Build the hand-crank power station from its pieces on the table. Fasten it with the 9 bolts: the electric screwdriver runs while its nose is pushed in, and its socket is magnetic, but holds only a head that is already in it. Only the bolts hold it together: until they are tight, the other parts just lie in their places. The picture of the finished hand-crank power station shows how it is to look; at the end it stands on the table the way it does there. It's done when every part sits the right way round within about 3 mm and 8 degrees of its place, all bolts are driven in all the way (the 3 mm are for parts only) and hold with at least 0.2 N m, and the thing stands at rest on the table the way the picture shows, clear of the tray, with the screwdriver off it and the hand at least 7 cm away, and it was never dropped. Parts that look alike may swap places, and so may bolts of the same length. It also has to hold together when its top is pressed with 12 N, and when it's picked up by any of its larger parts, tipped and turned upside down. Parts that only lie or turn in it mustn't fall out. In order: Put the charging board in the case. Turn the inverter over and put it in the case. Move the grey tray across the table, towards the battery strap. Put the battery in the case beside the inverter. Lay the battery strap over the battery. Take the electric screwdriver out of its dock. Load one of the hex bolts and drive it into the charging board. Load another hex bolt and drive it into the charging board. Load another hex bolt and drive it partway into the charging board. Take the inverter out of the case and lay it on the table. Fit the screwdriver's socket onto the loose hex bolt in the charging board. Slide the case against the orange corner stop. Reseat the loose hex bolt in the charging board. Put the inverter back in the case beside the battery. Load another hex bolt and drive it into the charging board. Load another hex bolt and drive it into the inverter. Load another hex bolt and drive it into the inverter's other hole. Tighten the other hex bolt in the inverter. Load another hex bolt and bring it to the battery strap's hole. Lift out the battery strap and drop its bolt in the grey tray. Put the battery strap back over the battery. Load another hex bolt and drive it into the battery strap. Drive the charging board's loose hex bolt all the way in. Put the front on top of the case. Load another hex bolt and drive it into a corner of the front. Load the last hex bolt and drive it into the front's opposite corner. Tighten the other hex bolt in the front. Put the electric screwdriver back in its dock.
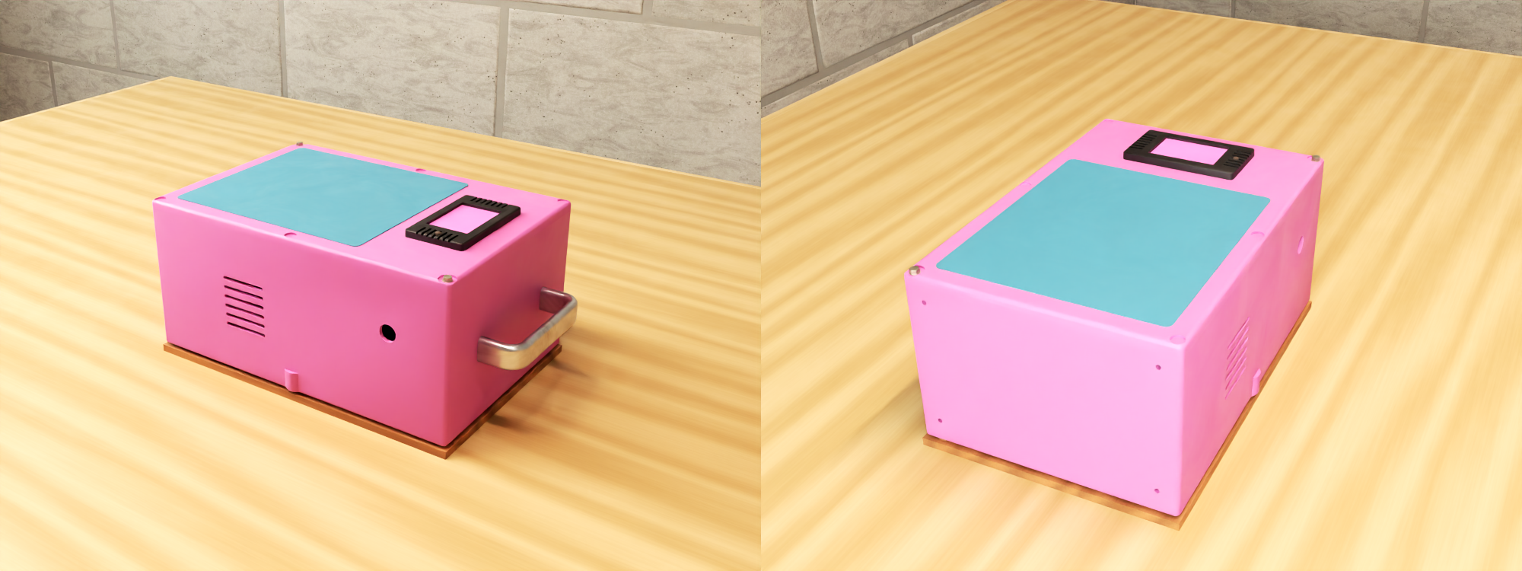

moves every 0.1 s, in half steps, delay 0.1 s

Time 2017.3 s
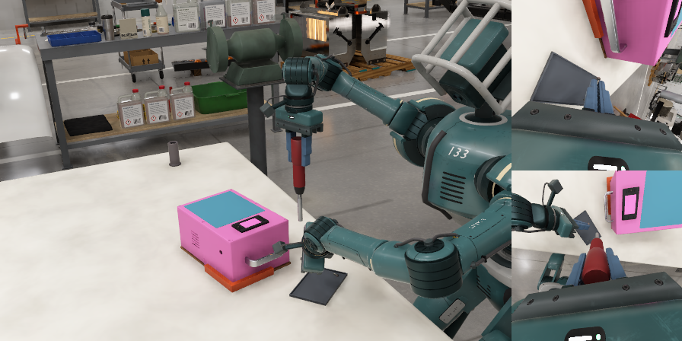C522 R519626575498600498432500573034e541588646 L522685565488568573518430569002e569633465

R500500500 L496478506526540559500
L496478506526536563500
L496478504526532565500
L498478504526530567500
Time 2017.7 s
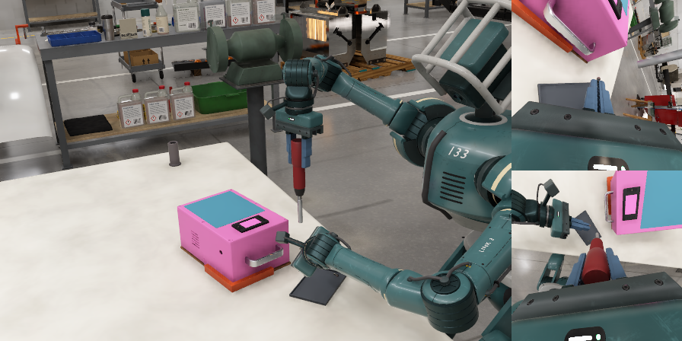C522 R519627575498600498432500573034e541588647 L521680567486547587565438544002e576647462

L498476502526526567500
L498476504523522569500
L496476508524516567500
L497478516520512559500
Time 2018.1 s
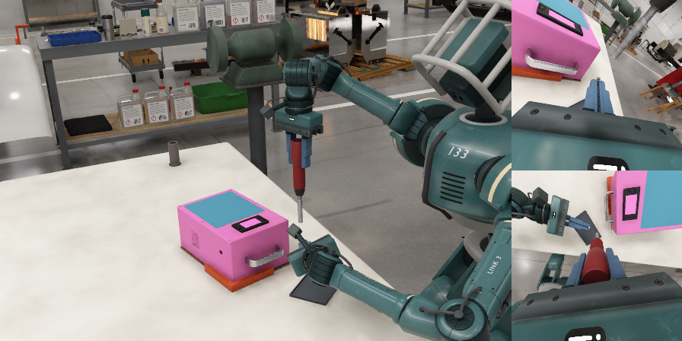C522 R519627575498600498432500573034e541588647 L520675567485524596593472522002e583663464

L497482522516508547500
L497488532511506530500
L497492536505502516500
L497496530
